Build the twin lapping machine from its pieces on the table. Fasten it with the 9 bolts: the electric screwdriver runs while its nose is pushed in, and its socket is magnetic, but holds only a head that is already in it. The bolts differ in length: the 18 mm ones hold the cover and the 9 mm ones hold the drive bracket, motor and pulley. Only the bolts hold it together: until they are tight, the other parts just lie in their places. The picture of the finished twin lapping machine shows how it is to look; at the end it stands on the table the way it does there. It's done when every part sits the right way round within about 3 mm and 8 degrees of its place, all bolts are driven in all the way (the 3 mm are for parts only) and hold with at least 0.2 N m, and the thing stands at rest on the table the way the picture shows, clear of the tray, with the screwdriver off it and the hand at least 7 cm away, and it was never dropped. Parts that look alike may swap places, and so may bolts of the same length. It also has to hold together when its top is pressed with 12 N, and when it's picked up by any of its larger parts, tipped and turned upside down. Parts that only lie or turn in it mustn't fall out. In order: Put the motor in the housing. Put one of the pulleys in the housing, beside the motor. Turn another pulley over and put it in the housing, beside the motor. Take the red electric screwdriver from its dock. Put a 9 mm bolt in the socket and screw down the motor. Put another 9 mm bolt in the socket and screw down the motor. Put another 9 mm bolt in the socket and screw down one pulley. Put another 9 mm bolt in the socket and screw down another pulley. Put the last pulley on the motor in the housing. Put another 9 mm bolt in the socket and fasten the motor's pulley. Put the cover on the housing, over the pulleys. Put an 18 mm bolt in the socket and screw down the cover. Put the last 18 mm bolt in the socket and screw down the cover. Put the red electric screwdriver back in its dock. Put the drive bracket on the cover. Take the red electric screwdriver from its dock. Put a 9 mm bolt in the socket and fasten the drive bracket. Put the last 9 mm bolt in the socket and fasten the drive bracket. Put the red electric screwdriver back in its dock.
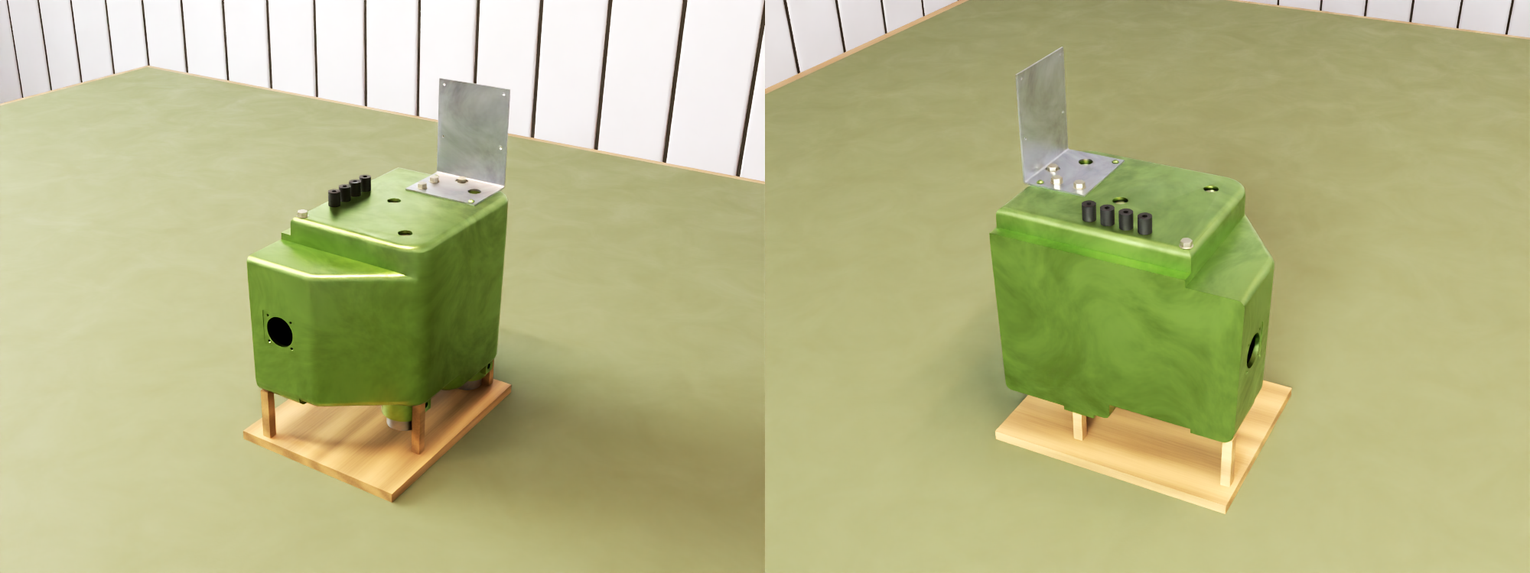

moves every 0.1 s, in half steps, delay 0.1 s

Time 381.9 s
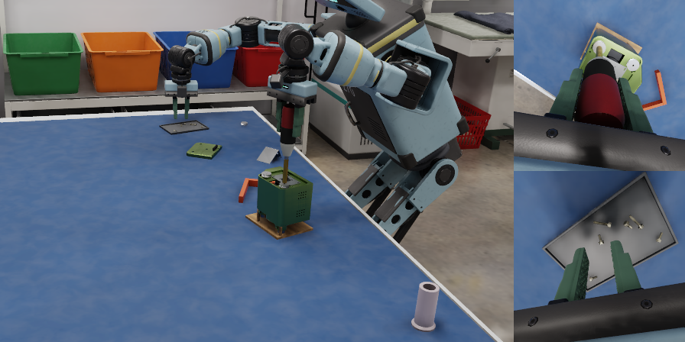C522 R444695850500600501599500516026e500626901 L526637649499600500426499567037e596610670

hold
hold
L499510498e494518499
hold
hold
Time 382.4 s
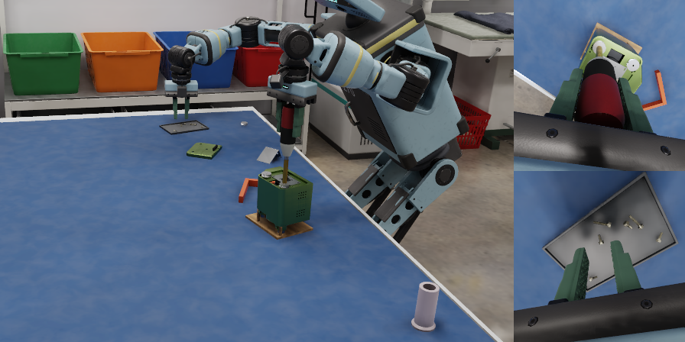C522 R444695850500600501599500516026e500626901 L526637649499600500426499567037e595611670

hold
L500510500
hold
L500512497
hold
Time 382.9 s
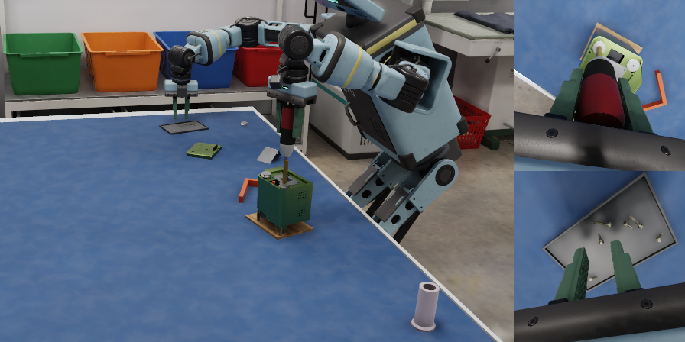C522 R444695850500600501599500516026e500626901 L526638649499600500426499567037e595612670

hold
hold
L500510500
R500502500500500500495 L500512500
R500504500500498500500
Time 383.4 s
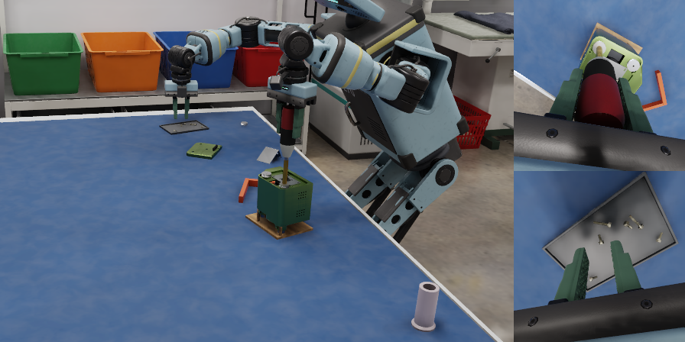C522 R444695850500600501599500516026e500626901 L526638649499600500426499567037e595612670

R499510498500496500494
R499518498500494500494
R502524499500494500500
R504524499500494500497
R503522500
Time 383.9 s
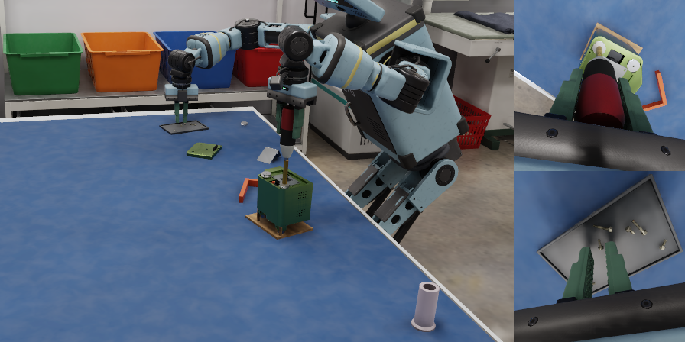C522 R445699850500600501598500521012e500628900 L526638649499600500426499567036e595612669

R500518500500498500500
R499510498 L499512498
R499504498
hold
R500502500500500500496
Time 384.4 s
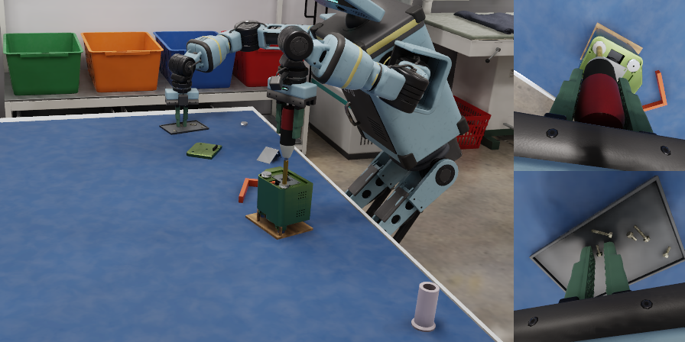C522 R445703850500600501597500522012e500630900 L526638649499600500426499567037e595612670

hold
hold
R499500498500500500497
hold
hold
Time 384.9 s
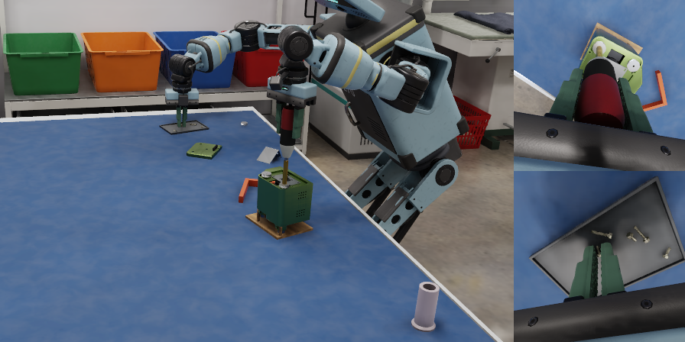C522 R445703850500600501597500522006e500630900 L526638649499600500426499567037e595612670

hold
R496500495
R493500490
R493500490
R494500492500500500507
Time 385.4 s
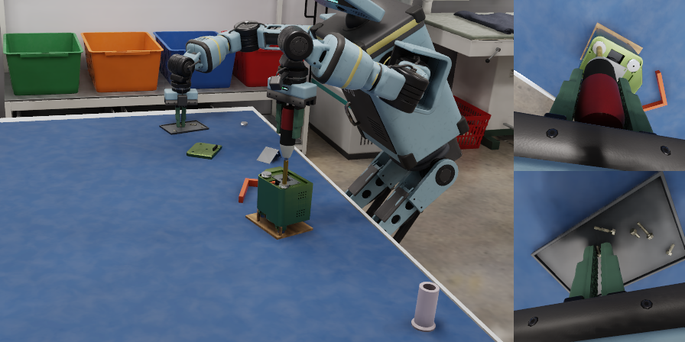C522 R444703849500600501597500522006e500630899 L526638649499600500426499567037e595612670

hold
hold
hold
R497500500
R497498502
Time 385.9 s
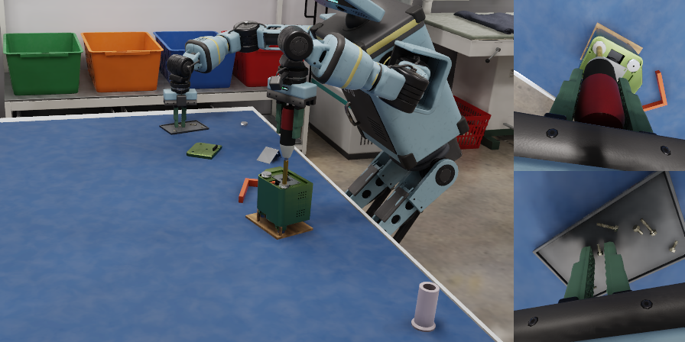C522 R443703848500600501597500522013e500630898 L526638649499600500426499567037e595612670

R498496504
R496492508
R495492511
R497492510
R499494506
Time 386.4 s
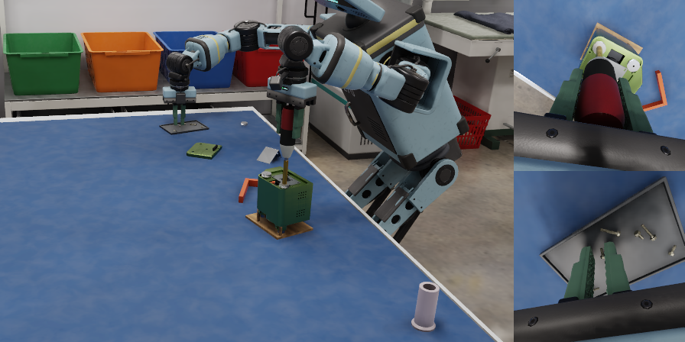C522 R443701851500600501597500522013e500629899 L526638649499600500426499567037e595612670

R500498503
hold
hold
hold
hold
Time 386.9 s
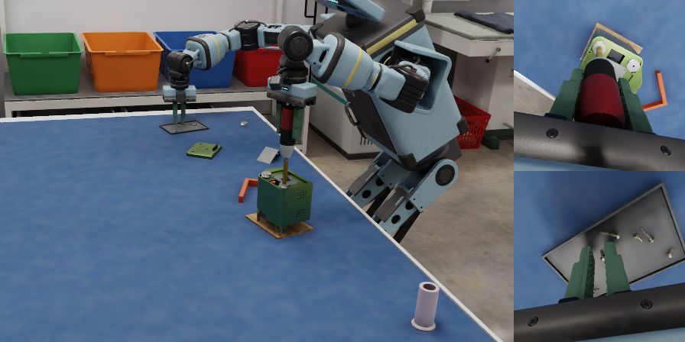C522 R443700851500600501597500522013e500629900 L526638649499600500426499567037e595612670

hold
hold
hold
hold
hold
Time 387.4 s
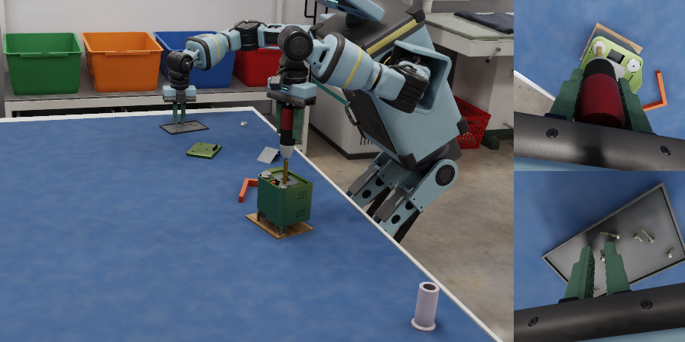C522 R443700851500600501597500522013e500629900 L526638649499600500426499567037e595612670

hold
hold
hold
hold
hold
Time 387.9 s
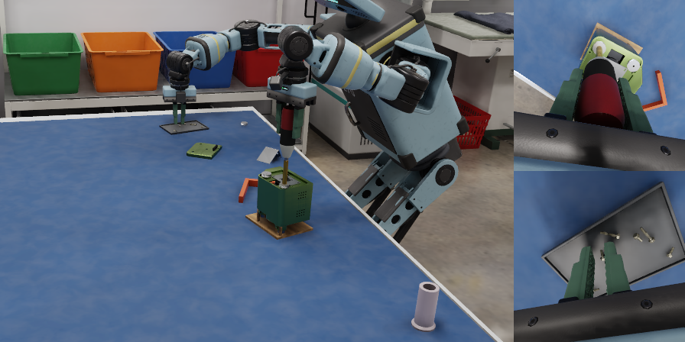C522 R443700851500600501597500522013e500629900 L526638649499600500426499567037e595612670

hold
hold
R499500498500498500496
R500504500500494500500
R500508500500492500500
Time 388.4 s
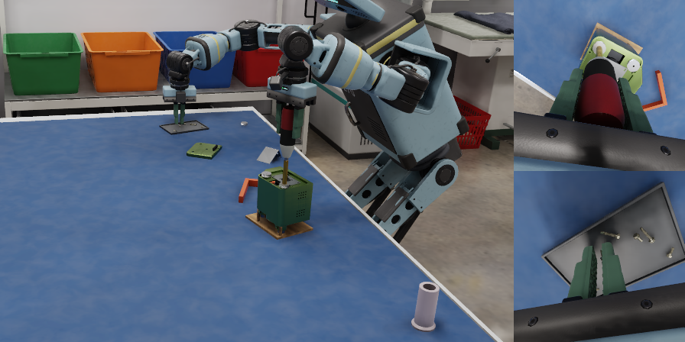C522 R442700851500600501597500524008e500629900 L526638649499600500426499567037e595612670

R500510500500492500500
R500512500
R500510500502498499500
R499508498
R499504498
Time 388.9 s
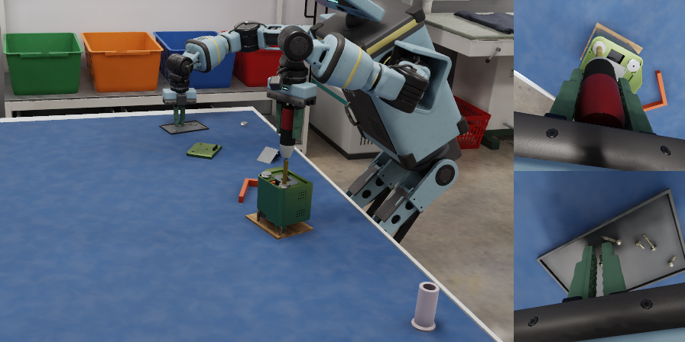C522 R443703852500600501596500528008e500630900 L526638649499600500426499567037e595612670

R499500498
hold
hold
hold
hold
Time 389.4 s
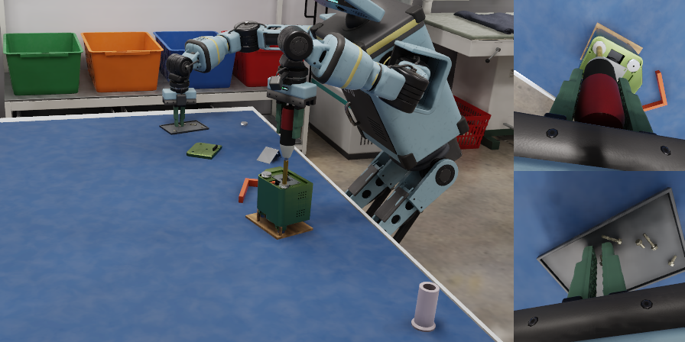C522 R443703851500600501596500528008e500630899 L526638649499600500426499567037e595612670

hold
R500500500500500500497
hold
R499500498500500500497
hold
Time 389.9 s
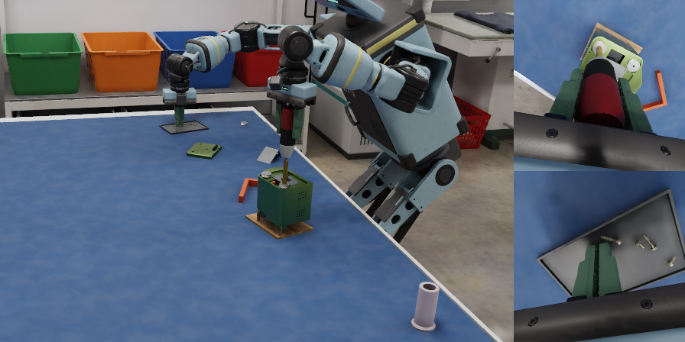C522 R443703852500600501596500528002e500630899 L526638649499600500426499567037e595612670

hold
R500502500500500500504
hold
hold
hold
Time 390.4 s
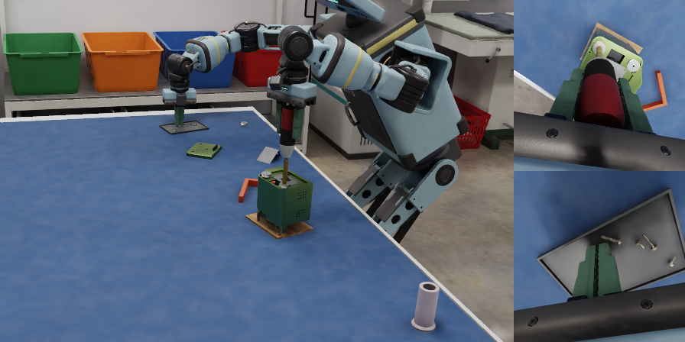C522 R443703851500600501596500528002e500630899 L526638649499600500426499567037e595612670

hold
hold
hold
hold
hold
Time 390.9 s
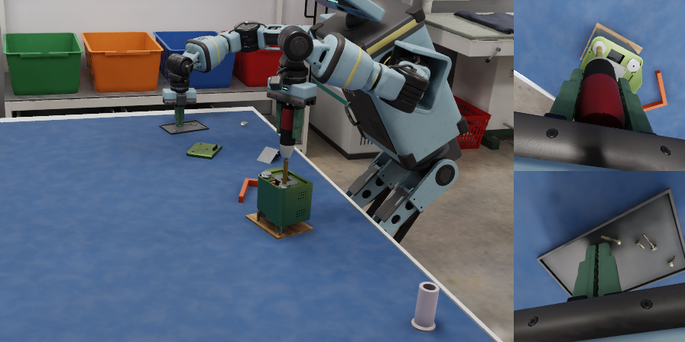C522 R443703851500600501596500528002e500630900 L526638649499600500426499567037e595612670

hold
hold
hold
hold
hold
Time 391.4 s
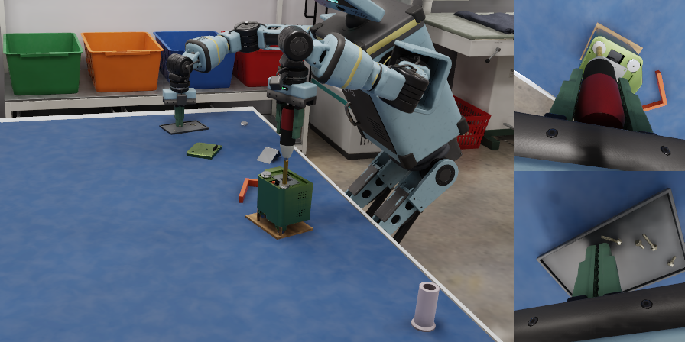C522 R443703851500600501596500528002e500630900 L526638649499600500426499567037e595612670

R499500498
R499496498 L500502500
R499488498 L500490500
R503478493 L500480503e500482503
R508470487497500500500e502488506 L499470508501500502500
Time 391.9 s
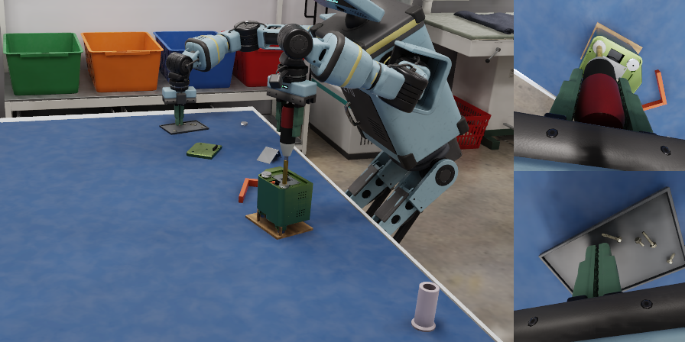C522 R443701851500600501596500528002e500630900 L526637649499600500426500567037e595611670

R518466470492500499500 L494462526504500502500e497470507
R530468453489500495500 L490468547508500501500
R536458430484500494500 L481466570514500505500
R549474418481498491500 L481486590519500506500
R552472411478498494500 L478488602522500506500e498500501
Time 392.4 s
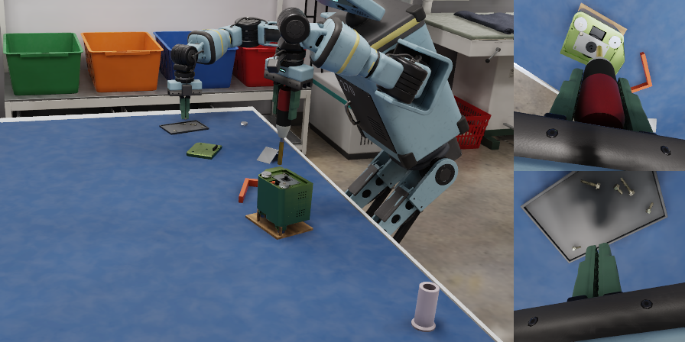C522 R450692838503600491596500528002e500626900 L523629662496600508426492567037e594606671

R555472409478500494500 L477488605522500506500
R554472407478500494500 L474488608522500506500
R553472405477500492500 L471488607523500508500
R551470407477500492500 L471488607523500508500e486500505
R551470407478498494500e490500473 L474488608522500506500
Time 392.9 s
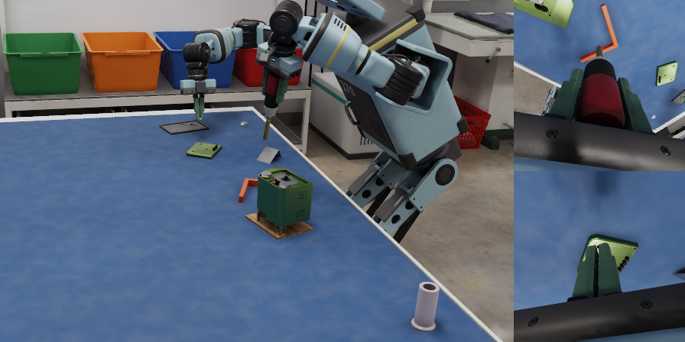C522 R464684812509595470596500529002e499627896 L516627691490595528427474563037e591607671

R554470407478498494500 L474490605522500506500
R554468407478500494500 L475494599522500506500e482504506
R551470407477500492500 L479498587517500507500
R551472407477498492500 L483504569514500505500
R553474405478498494500 L488508545510500503500
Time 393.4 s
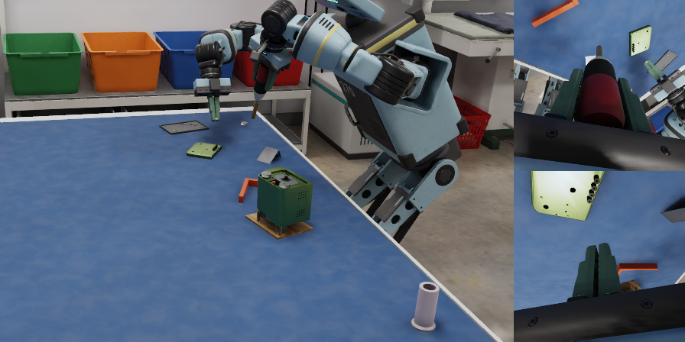C522 R479676786516586451595500530002e496628887 L510626717485588544429459557037e586608673

R551470404478500494500 L494506522
R551470404478500494500 L497504507
R554470404478500494500e497506448
R552472408478500494500
R550470415479500495500
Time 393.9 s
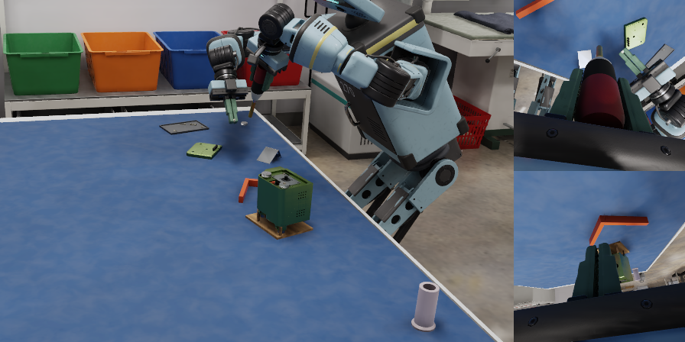C522 R493668759521573435595500531002e494631872 L509627722484587547429457556037e585609674

R541476426484500494500 L500498500501500502500
R532486438488500497500
R520494456
R510498476497500500500
R503500490
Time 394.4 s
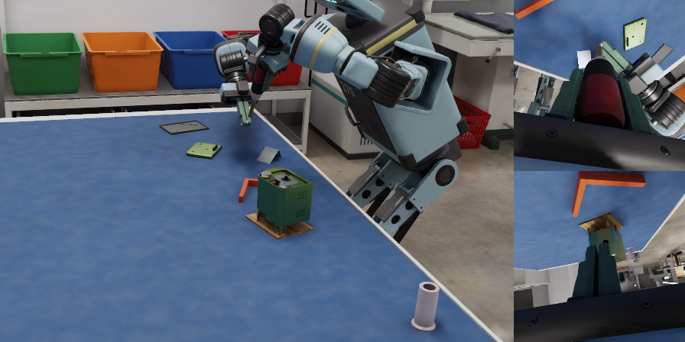C522 R502663742523565427595500531002e495633859 L509628722484587547429456556037e585610673

hold
hold
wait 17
R500496497
R502490496
R504486495
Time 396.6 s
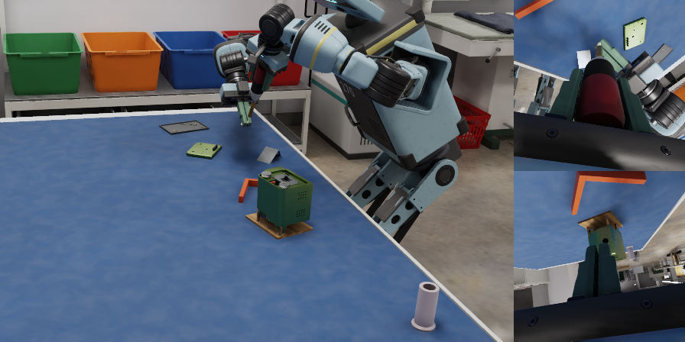C522 R502663741523564427595500531002e495633858 L509627722484587547429456556037e585610673

R503486493
R501490494
R502492496
R500492497
R500494497
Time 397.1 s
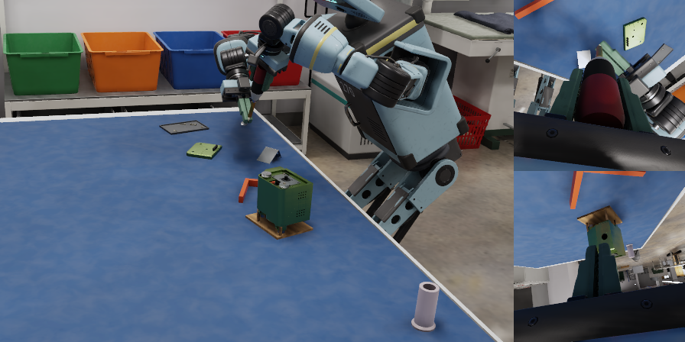C522 R503660739523564427595500531002e495632856 L509627722484587547429456556037e585610673

R502494499
R502494499
R500494497
R502492496
R501488494
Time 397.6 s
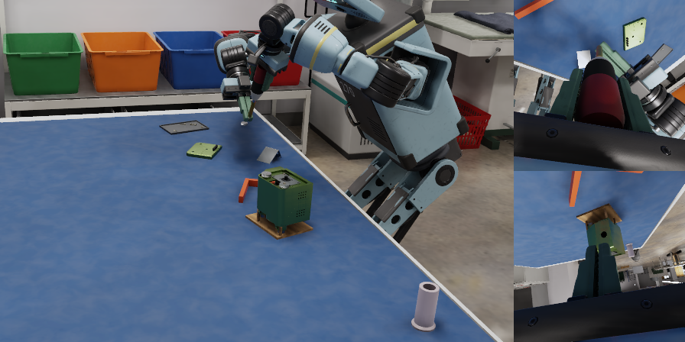C522 R503658739523565427595500531002e496631855 L509627722484587547429456556037e585610673

R503486493
R503486493
R503486493
R503486493 L501504504
hold
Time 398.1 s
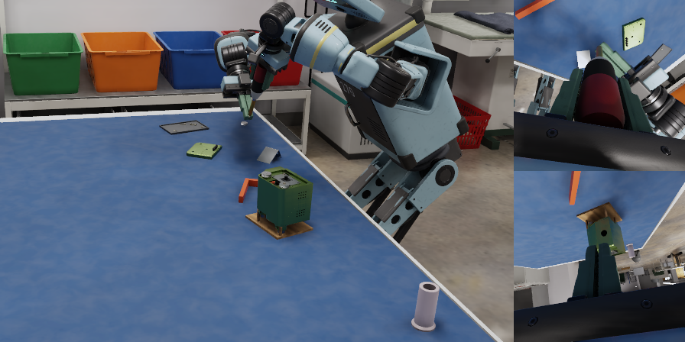C522 R503657738523565428595500531002e496629854 L509626722483587547429456556037e585609673

R503496500
R501504504
R500504503
hold
hold
